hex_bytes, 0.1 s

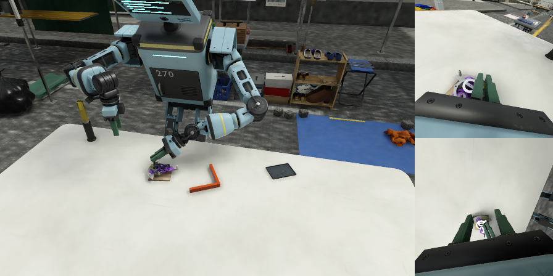R -376 595 887, 0 100 0, -10 0 99, 48. L -245 749 880, -82 46 -33, -35 3 94, 6. Base. Camera 818, 0 59 81, 100 1 0

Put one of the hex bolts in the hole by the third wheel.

8008008008008008009037F8803803800800800FFF800800800
